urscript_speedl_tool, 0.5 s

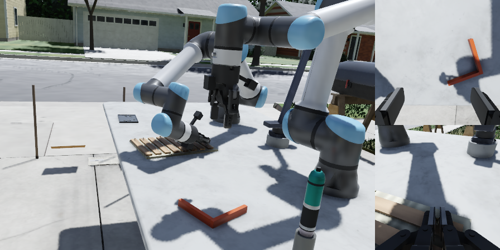R 102 403 1261, 61 38 69, 75 2 -67, 6. L 107 213 860, 0 100 0, 31 0 -95, 85. Camera 443, 2 26 96, 100 -7 0

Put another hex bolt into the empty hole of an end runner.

speedl(in_tool([0.000, 0.000, 0.000, 0.00, 0.00, 0.00]), a=5) # right
rq_move(203) # right
speedl(in_tool([0.000, 0.000, 0.000, 0.00, 0.00, 0.00]), a=5) # left
rq_move(0) # left
